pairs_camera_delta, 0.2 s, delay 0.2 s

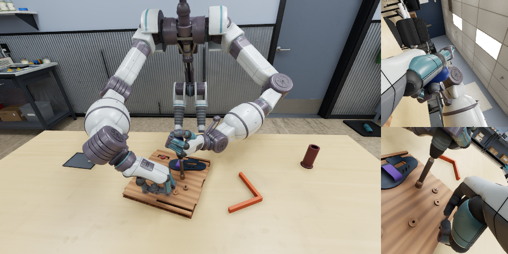R -111 230 588, 2 86 52, 100 2 -8, 2, tips 24 42 133, 27 74 135, 8 54 93. L -104 26 583, -94 -33 -11, 7 -50 86, 0, tips 86 -117 98, 31 -42 88, 7 -42 72. Base. Camera 550, -3 -85 -52

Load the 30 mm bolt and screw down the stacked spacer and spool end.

R: position x=+0 y=+1 z=+0 grip=-1 thumb thumb_x=+0 thumb_y=+0 thumb_z=+0 index index_x=-1 index_y=+0 index_z=+0 middle middle_x=+0 middle_y=+0 middle_z=+0 | L: position x=+1 y=+4 z=+2 rotation rx=+0.1 ry=-0.3 rz=+0.5 thumb thumb_x=-3 thumb_y=-2 thumb_z=+1 index index_x=+0 index_y=+0 index_z=-7 middle middle_x=+0 middle_y=-4 middle_z=-2 | base forward=+0 left=+0 turn_left=+0.0
